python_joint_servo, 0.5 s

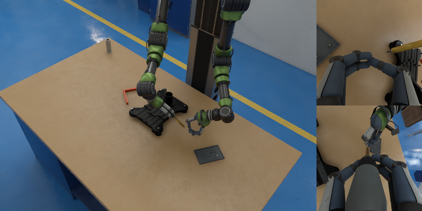R joints -34 39 48 13 -109 -56, 488 200 210, -36 62 -70, 26 78 57, 17, tips 0 -23 144, 12 13 146, -12 8 146. L joints 43 -10 86 66 -99 43, 422 295 89, 53 -31 -79, 7 -91 40, 0, tips 0 5 129, 12 -3 130, -12 -4 131. Torso joints 748. Base. Camera 1298 857 1330, -52 -48 -71, -69 72 2
right.servo_j([-0.589, 0.681, 0.839, 0.235, -1.906, -0.979])
right.gripper.move(0.017)
right.move_thumb(0.000, -0.023, 0.144)
right.move_index(0.012, 0.013, 0.146)
right.move_middle(-0.012, 0.008, 0.146)
left.servo_j([0.758, -0.168, 1.508, 1.160, -1.723, 0.745])
left.gripper.move(0.000)
left.move_thumb(0.000, 0.005, 0.129)
left.move_index(0.012, -0.003, 0.130)
left.move_middle(-0.012, -0.004, 0.131)
torso.move(0.748)
base.move(0.000, 0.000, 0.000)

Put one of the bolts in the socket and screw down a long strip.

right.servo_j([-0.574, 0.542, 1.105, 0.073, -1.932, -1.108])
right.gripper.move(0.002)
right.move_thumb(0.000, -0.001, 0.135)
right.move_index(0.012, -0.012, 0.132)
right.move_middle(-0.012, 0.001, 0.143)
left.servo_j([0.784, -0.163, 1.512, 1.104, -1.615, 0.998])
left.gripper.move(0.008)
left.move_thumb(0.000, 0.013, 0.129)
left.move_index(0.012, -0.013, 0.130)
left.move_middle(-0.012, -0.012, 0.131)
